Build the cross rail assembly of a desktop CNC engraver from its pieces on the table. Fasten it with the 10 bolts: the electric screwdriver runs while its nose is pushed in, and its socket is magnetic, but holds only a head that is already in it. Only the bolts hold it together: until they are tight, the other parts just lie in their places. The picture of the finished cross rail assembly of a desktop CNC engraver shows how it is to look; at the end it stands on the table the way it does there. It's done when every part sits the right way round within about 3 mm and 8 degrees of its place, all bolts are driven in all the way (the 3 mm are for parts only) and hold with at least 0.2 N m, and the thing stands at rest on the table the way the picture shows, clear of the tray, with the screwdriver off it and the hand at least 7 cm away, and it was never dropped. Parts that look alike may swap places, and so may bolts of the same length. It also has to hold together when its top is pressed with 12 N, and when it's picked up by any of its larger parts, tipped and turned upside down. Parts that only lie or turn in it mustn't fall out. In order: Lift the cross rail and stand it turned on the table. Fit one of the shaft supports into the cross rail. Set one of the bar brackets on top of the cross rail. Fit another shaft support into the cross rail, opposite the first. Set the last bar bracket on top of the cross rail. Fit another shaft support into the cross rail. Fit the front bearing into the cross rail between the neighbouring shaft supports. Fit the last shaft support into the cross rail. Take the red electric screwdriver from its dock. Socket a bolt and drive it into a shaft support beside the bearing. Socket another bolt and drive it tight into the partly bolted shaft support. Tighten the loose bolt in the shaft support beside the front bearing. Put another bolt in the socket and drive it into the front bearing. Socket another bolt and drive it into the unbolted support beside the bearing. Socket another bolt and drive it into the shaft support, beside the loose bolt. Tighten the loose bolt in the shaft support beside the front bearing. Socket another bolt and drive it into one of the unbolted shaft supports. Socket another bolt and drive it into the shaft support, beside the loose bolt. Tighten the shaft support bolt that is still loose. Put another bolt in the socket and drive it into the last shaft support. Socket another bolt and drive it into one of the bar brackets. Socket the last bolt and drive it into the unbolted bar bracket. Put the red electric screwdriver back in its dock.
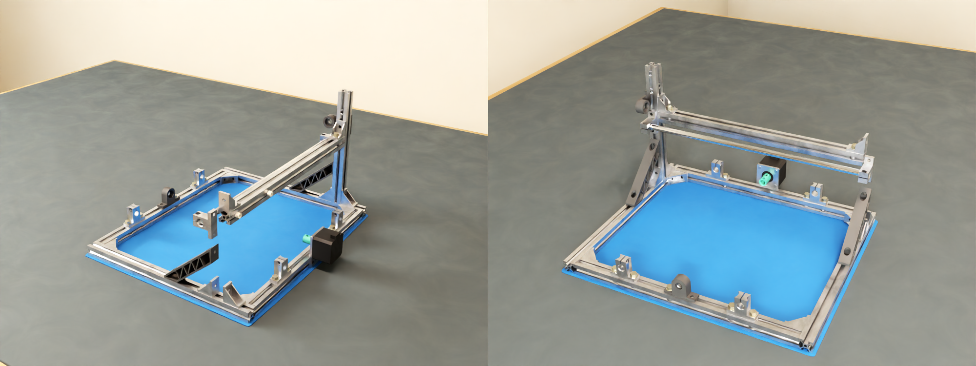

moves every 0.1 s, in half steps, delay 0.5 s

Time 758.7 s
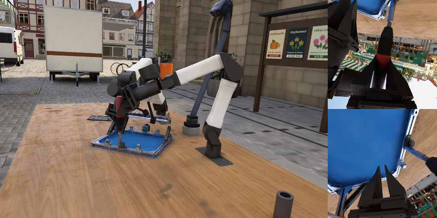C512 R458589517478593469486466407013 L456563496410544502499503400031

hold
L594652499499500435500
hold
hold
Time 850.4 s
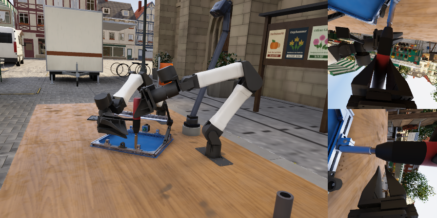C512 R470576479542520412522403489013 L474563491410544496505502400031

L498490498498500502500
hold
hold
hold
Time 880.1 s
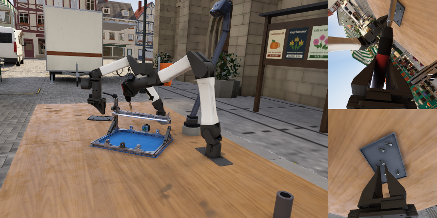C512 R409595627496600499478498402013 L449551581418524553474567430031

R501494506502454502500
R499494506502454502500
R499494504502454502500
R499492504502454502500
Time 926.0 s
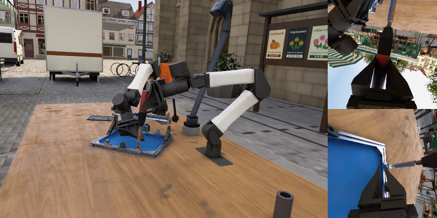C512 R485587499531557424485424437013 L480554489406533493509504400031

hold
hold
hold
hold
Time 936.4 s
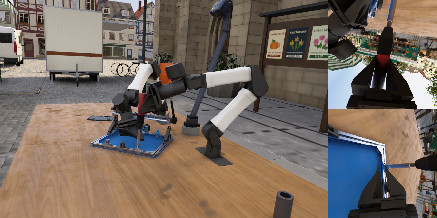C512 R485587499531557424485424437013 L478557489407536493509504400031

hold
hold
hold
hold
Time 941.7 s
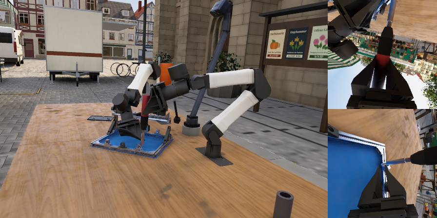C512 R485587499531557424485424437013 L482559490408538493511509401031

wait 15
L480452500
L479444506494500522500
L480434514491496524500
L479432517491496526500
L480432512493498526500
hold
L480432500
hold
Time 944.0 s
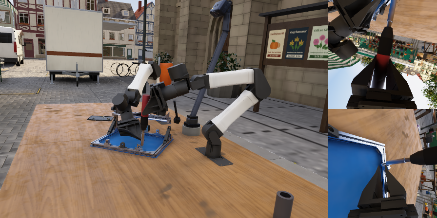C512 R485587499531557424485424437013 L482559490408538492511508401031

hold
hold
hold
hold
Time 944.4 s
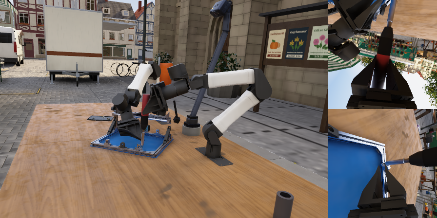C512 R485587499531557424485424437013 L482559492408538490512504401031

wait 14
L477434498499500525500
L473434499
L473434499500500522500
hold
L476434501
hold
hold
hold
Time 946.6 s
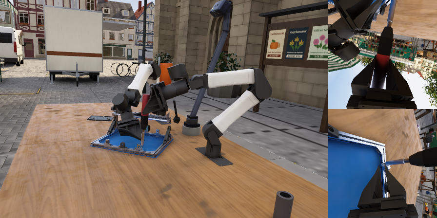C512 R485587499531557424485424437013 L482559492408538490512504401031

hold
hold
hold
hold
hold
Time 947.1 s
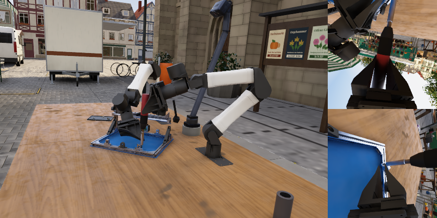C512 R485587499531557424485424437013 L481558492408538490512504401031

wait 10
L478440500
L478448500500500520500
L477458498500500518500
L475462499501500516500
L476464501501500516500
L476462501
L477460498
hold
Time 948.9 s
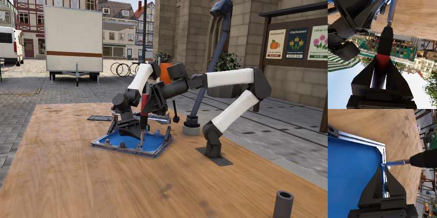C512 R485587499531557424485424437013 L481559492408539490512504401031

hold
hold
hold
hold
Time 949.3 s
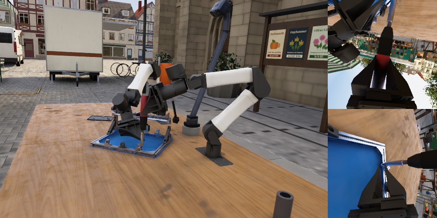C512 R485587499531557424485424437013 L481560492409540490512504401031

hold
hold
hold
hold
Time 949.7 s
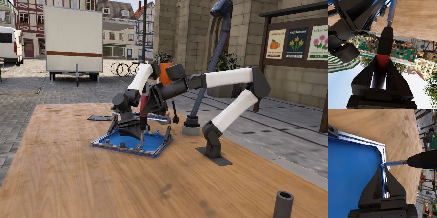C512 R485587499531557424485424437013 L481560492409540490512504401031

hold
hold
hold
hold
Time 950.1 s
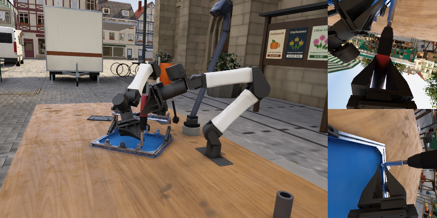C512 R485587499531557424485424437013 L481560492409540490512504401031

hold
hold
hold
hold
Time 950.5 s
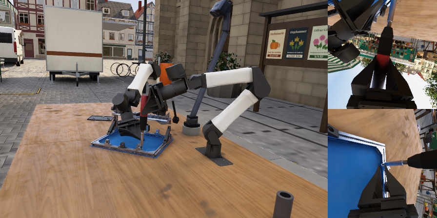C512 R485587499531557424485424437013 L481560492409540490512504401031

hold
hold
hold
hold
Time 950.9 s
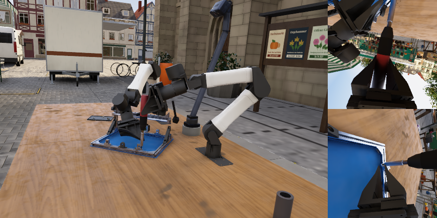C512 R485587499531557424485424437013 L481560492409540490512504401031

L480456500500500518500
L478458500
L475458499
L475456499
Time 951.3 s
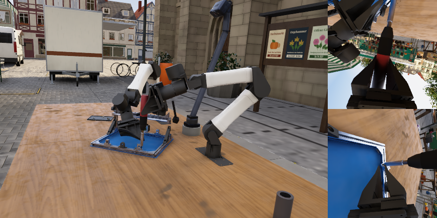C512 R485587499531557424485424437013 L481560492409540490512504401031

hold
L477452498500500520500
hold
hold
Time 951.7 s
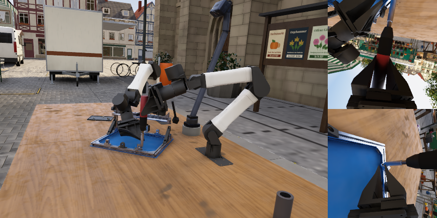C512 R485587499531557424485424437013 L480561492409541490512504401031

L478450500
hold
hold
hold
hold
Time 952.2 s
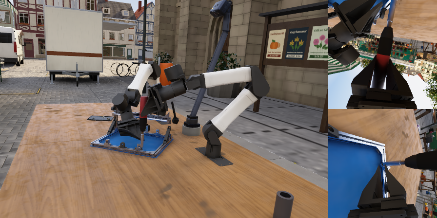C512 R485587499531557424485424437013 L480561492410542491512504401031

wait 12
L480448490498498521500
L481446475496494521500
L480446473496492521500
L482446479
hold
L481446486494496522500
hold
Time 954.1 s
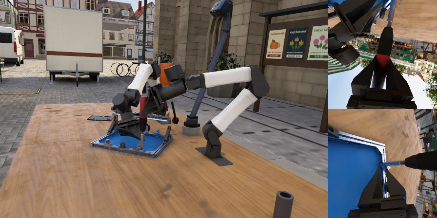C512 R485587499531557424485424437013 L480561491410542490512504401031

hold
hold
hold
hold
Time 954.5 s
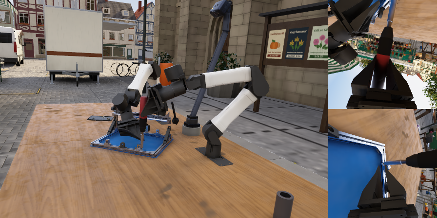C512 R485587499531557424485424437013 L480561490410542489514504401031

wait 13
L479444488492498522500
L476440495491502524500
L476440495489504525500
hold
L476440493
hold
hold
hold
hold
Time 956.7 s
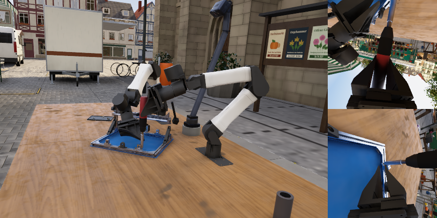C512 R485587499531557424485424437013 L480561491410542491511503401031

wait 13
L479440486495496524500
L480444482497494523500
L480444482498494523500
L480444482
L480444484
hold
hold
hold
hold
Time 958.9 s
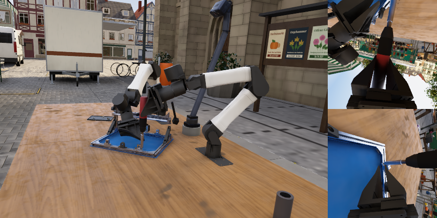C512 R485587499531557424485424437013 L480561490410542491512504401031

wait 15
L479444488493498524500
L476442493491502524500
L476442495489504525500
hold
hold
hold
hold
hold
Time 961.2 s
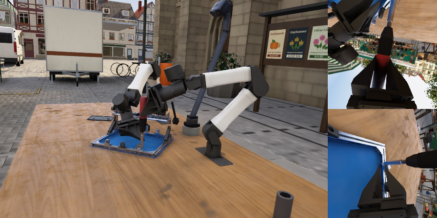C512 R485587499531557424485424437013 L480561490409542492510504401031

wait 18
L476440491
L473438495497500525500
L471438496499500525500
L471438498
L473442497
L474448495
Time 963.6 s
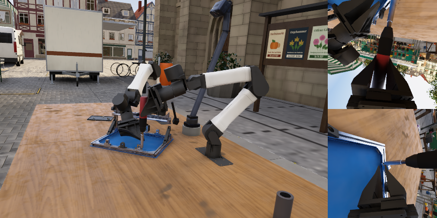C512 R485587499531557424485424437013 L480561491409542493509503400031

L476452495498498523500
L477456497
L479458496498500519500
L483468495499498516500
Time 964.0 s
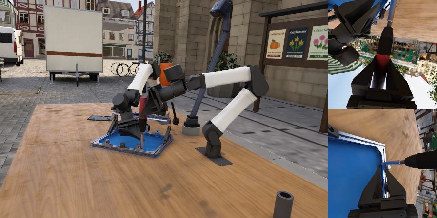C512 R485587499531557424485424437013 L480561491410542494508503400031

L489480496498500511500
L493494497499500506500
L495496497499500504500
L495498497
hold
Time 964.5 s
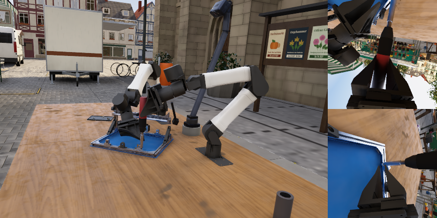C512 R485587499531557424485424437013 L480562491409542494508503400031

hold
hold
hold
hold
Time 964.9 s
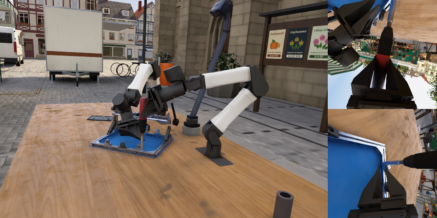C512 R485587499531557424485424437013 L480563491410543494508503400031

hold
hold
hold
hold
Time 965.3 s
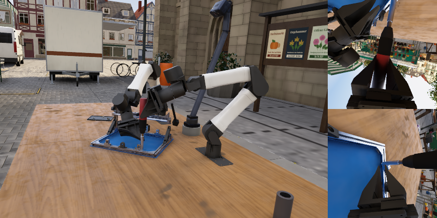C512 R485587499531557424485424437013 L480563491410543494508503400031

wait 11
L495492497
L491472498498500513500
L486444501498500523500
L484430501500500529500
L485426499498500531500
L484428499
L484434499
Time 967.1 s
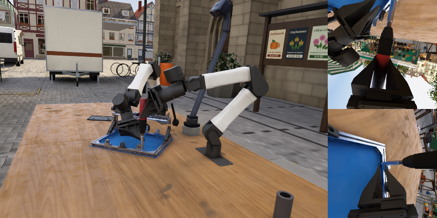C512 R485587499531557424485424437013 L480563491410543494508503400031

hold
hold
hold
hold
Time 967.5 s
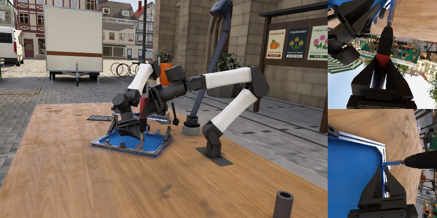C512 R485587499531557424485424437013 L480561491409540494508504400031

hold
hold
hold
hold
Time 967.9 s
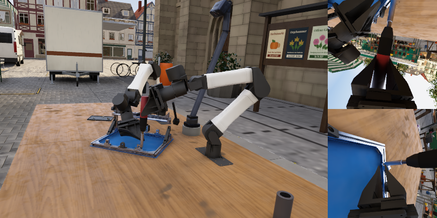C512 R485587499531557424485424437013 L481560491408540494508504400031

hold
hold
hold
hold
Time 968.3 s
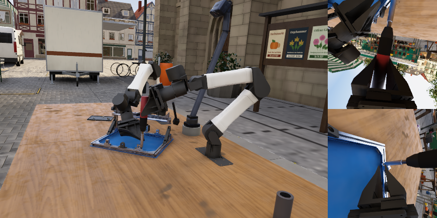C512 R485587499531557424485424437013 L481560491408540494508504400031

hold
hold
hold
hold
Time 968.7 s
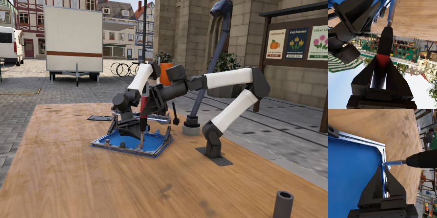C512 R485587499531557424485424437013 L481560491408540494508504400031

hold
L479442496495502524500
L478444494488504523500
L478446494488504521500
hold
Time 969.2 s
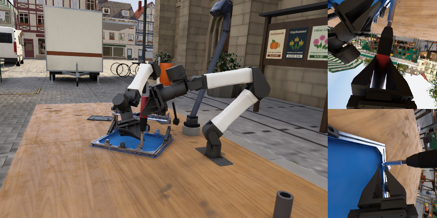C512 R485587499531557424485424437013 L481560491408540494508504400031

L478446492490500522500
hold
hold
hold
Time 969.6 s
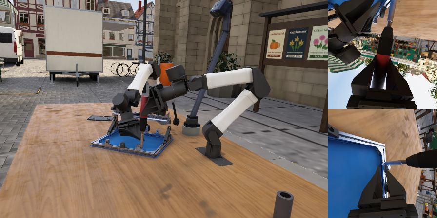C512 R485587499531557424485424437013 L481561491408540495506502400031

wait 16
L480446492490502522500
L480446494488504523500
hold
hold
L480446490
hold
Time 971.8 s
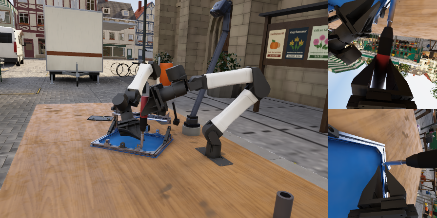C512 R485587499531557424485424437013 L481561492408540496505501400031

hold
hold
hold
hold
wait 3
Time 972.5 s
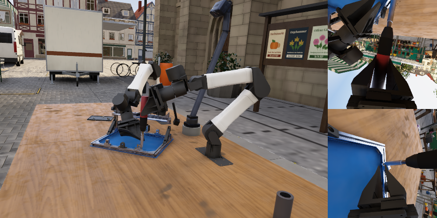C512 R485587499531557424485424437013 L481561492408540498502500400031

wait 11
L479446488
L480446484497496523500
L482444481498494523500
hold
hold
hold
hold
hold
hold
hold
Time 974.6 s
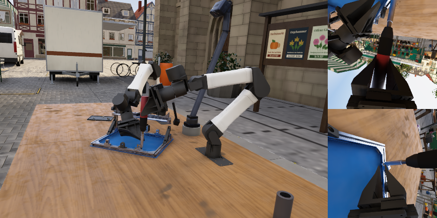C512 R485587499531557424485424437013 L481561491408540497504502400031

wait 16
L480444490490500522500
L480444494488504523500
L480444494488504523500
L480444492
hold
hold
hold
hold
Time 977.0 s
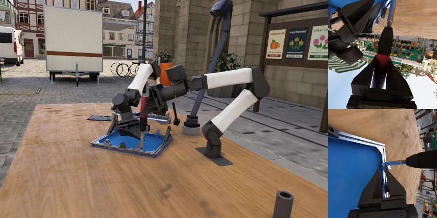C512 R485587499531557424485424437013 L481561492408540499501500400031

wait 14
L480444490492498522500
L476446495496500519500
L473448497497500517500
L473448499499500516500
L473446495
L474448495
L475452497
L479460496498500519500
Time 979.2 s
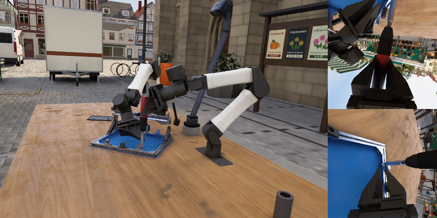C512 R485587499531557424485424437013 L481561493409541500500500400031

L483470497499500515500
L491484498500500508500
L498496498498500502500
L498496498
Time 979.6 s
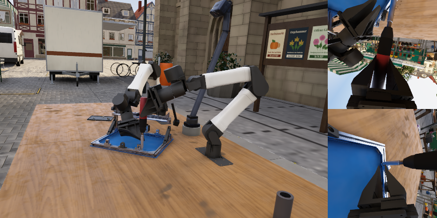C512 R485587499531557424485424437013 L480562492409542500500501400031

L498496500
hold
hold
hold
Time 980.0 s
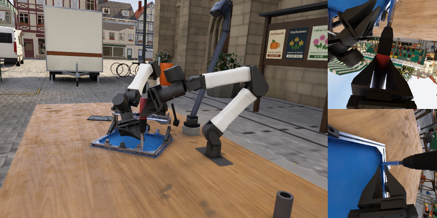C512 R485587499531557424485424437013 L480563492410543500500500400031

hold
hold
hold
hold
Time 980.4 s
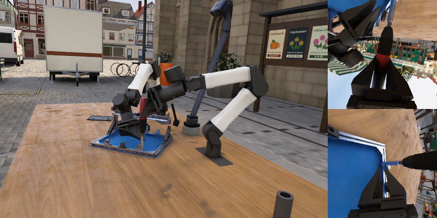C512 R485587499531557424485424437013 L480563493410543500500500400031

hold
hold
hold
hold
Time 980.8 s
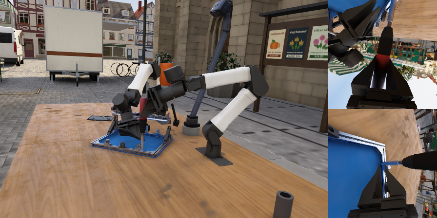C512 R485587499531557424485424437013 L480563493410543500500500400031

hold
hold
hold
hold
